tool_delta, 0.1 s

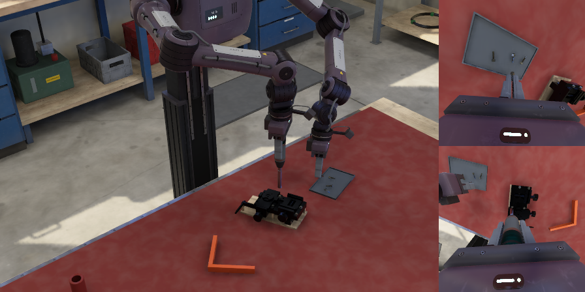R 129 1042 1510, 0 100 0, -31 0 -95, 34. L 263 1217 1625, -8 96 -25, -25 -26 -93, 3. Base. Camera 1263, -3 56 83, 100 5 0

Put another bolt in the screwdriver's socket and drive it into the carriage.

R500500499500500500466 L491504493477502531497 B500500500
